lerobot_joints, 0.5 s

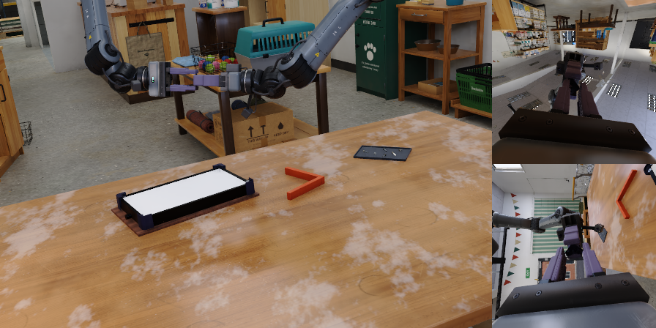R joints 9 51 -72 82 -49 53 -119, 127 -145 269, -27 96 -7, 20 -2 -98, 34. L joints -21 14 -44 76 -36 34 -37, 127 -122 269, 26 -96 7, 94 27 19, 19. Torso joints 726. Base. Camera 1399 767 583, -80 -49 -35, -48 87 -10
{"right_j1.pos": 9.1, "right_j2.pos": 51.1, "right_j3.pos": -71.6, "right_j4.pos": 82.2, "right_j5.pos": -48.9, "right_j6.pos": 52.6, "right_j7.pos": -118.8, "right_grip.pos": 36, "left_j1.pos": -20.7, "left_j2.pos": 13.8, "left_j3.pos": -44.2, "left_j4.pos": 76.2, "left_j5.pos": -36.1, "left_j6.pos": 33.8, "left_j7.pos": -36.7, "left_grip.pos": 20, "t1.pos": 726.0, "forward.pos": 0.0, "left.pos": 0.0, "turn_left.pos": 0.0}

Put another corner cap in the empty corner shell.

{"right_j1.pos": 9.2, "right_j2.pos": 51.1, "right_j3.pos": -71.7, "right_j4.pos": 82.1, "right_j5.pos": -48.9, "right_j6.pos": 52.7, "right_j7.pos": -118.9, "right_grip.pos": 33, "left_j1.pos": -20.7, "left_j2.pos": 13.8, "left_j3.pos": -44.2, "left_j4.pos": 76.2, "left_j5.pos": -36.2, "left_j6.pos": 33.8, "left_j7.pos": -36.7, "left_grip.pos": 17, "t1.pos": 726.0, "forward.pos": 16.6, "left.pos": 10.0, "turn_left.pos": -16.2}
